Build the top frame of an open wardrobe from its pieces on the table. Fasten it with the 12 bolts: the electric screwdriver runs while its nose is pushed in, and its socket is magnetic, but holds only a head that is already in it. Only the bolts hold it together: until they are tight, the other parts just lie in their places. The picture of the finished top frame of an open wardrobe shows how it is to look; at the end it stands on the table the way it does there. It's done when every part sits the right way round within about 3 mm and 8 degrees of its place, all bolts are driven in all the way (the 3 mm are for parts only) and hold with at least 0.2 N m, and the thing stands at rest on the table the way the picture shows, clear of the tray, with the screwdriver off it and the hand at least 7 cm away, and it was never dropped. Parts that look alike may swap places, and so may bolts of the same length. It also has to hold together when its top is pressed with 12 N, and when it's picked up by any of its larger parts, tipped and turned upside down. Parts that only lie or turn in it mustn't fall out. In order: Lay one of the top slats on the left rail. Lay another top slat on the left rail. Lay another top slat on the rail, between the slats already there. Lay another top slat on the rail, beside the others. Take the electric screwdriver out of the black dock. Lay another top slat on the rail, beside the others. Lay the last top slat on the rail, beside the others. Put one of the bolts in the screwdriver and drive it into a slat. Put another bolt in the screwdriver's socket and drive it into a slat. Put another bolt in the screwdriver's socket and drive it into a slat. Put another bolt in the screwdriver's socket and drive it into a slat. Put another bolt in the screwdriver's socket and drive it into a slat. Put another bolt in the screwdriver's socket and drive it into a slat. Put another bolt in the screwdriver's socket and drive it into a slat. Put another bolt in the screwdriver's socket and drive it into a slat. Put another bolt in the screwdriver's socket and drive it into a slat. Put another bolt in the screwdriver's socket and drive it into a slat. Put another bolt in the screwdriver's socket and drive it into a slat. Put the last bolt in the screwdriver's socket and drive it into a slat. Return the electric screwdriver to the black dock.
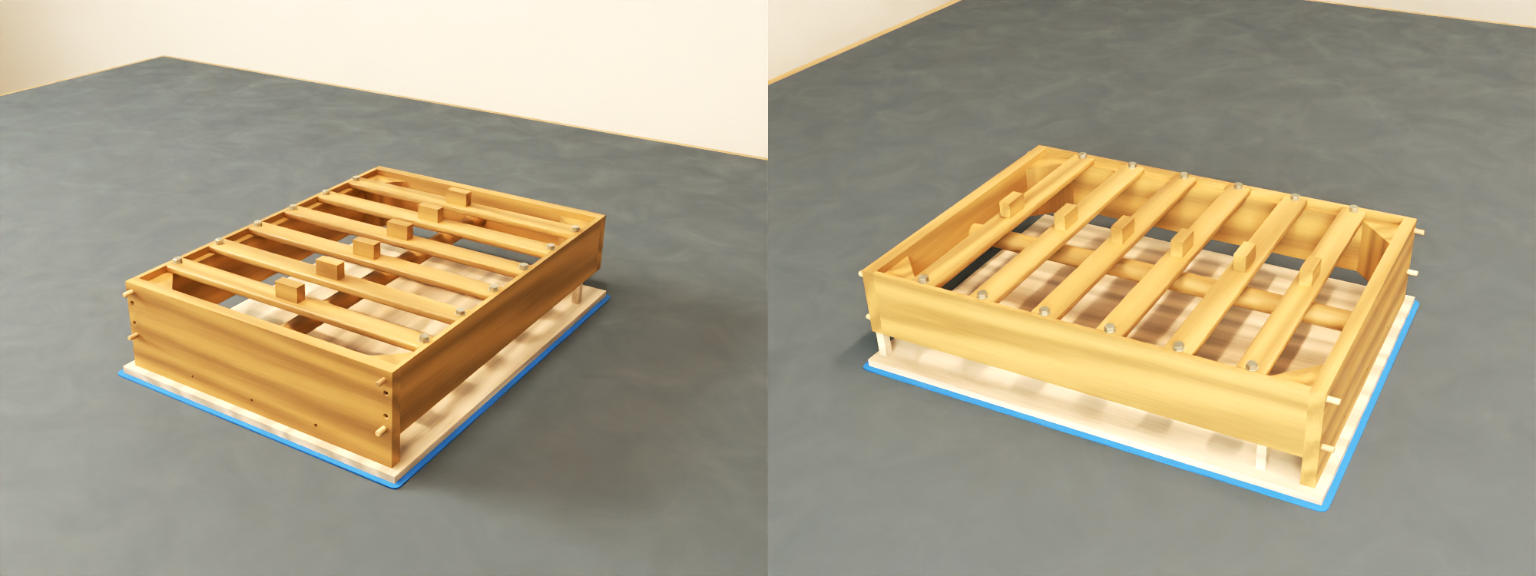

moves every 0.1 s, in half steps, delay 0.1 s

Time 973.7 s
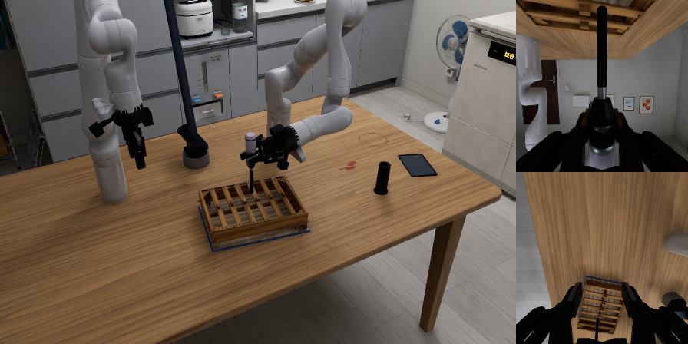C533 R419655511501600500452500588056e389560582 L489675543414517453548500412031e562587605

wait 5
L507498504
L520498509
L542496514500498500500
L566496521500496500500
L586496530500494500500
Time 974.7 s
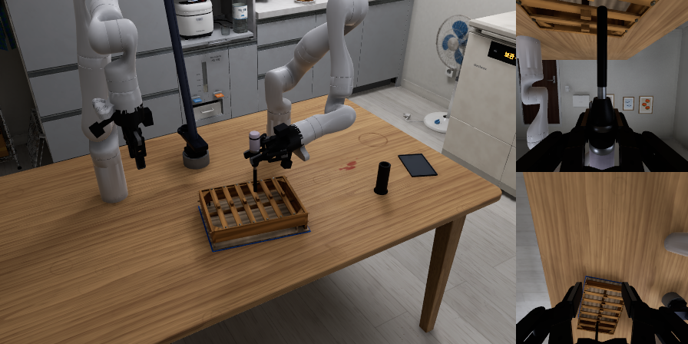C533 R419655511501600500452500588056e389560582 L495675545414517452549500413031e565586609

L598494534500492500500
L600492535500490500500
L601492533500488500500
L602492534499484502500
L604492535499482502500
